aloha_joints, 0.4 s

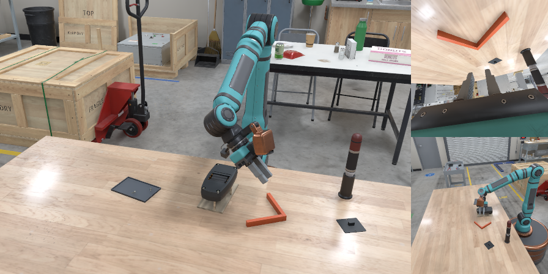R joints 5 -6 120 51 67 -103, 600 113 139, 18 71 -68, -97 25 0, 26. Camera 1648 192 787, -87 -23 -44, -26 97 1
[0.088, -0.113, 2.103, 0.898, 1.170, -1.790, 0.24]

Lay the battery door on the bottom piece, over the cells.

[-0.185, -0.064, 1.996, 0.581, 1.154, -1.586, 0.24]
